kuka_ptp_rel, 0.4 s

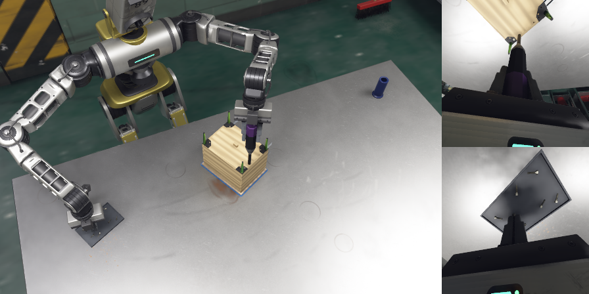R joints 65 69 -84 91 -99 73 -143, 423 -404 784, -1 0 -100, 25 97 0, 2. L joints 95 34 -71 80 87 -95 8, 552 153 1071, 25 -18 -95, 62 78 1, 34. Torso joints 377. Base. Camera 1176 -326 2148, -49 29 -82, 52 85 -1

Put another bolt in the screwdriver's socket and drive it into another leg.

R: PTP_REL {A1 1.94, A2 -2.20, A3 2.90, A4 -2.34, A5 9.07, A6 6.70, A7 3.23}
R: GRIP(0.4)
L: PTP_REL {A1 -0.11, A2 -0.14, A3 -0.05, A4 -0.20, A5 -0.11, A6 0.12, A7 -0.08}
L: GRIP(23.6)
